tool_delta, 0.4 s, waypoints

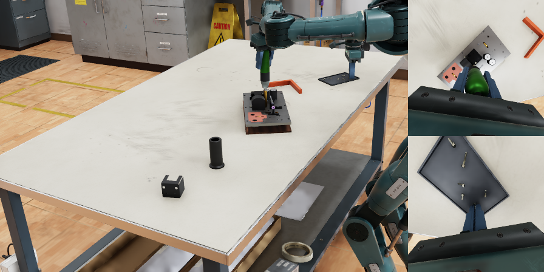R 584 761 2160, 0 100 0, 7 0 100, 2. L 174 574 1812, -13 97 22, 85 -1 53, 34. Base. Camera 776, -3 42 91, 100 7 0

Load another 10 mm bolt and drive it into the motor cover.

R500500502500500500498 L499499504500499500466 B500500500
